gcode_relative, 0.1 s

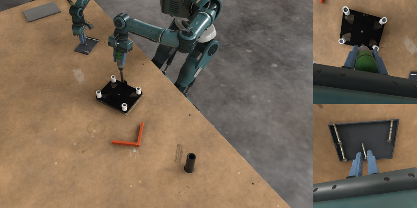R 551 -291 35, 0 0 -100, 73 69 0, 13. L 535 172 220, 24 11 -97, 43 -90 0, 33. Base. Camera 987 1182 1256, -34 -52 -78, -83 55 0

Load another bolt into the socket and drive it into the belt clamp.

T2 G91 G1 X0.0 Y0.0 Z0.0 A0.0 B0.0 C0.0 S0.5
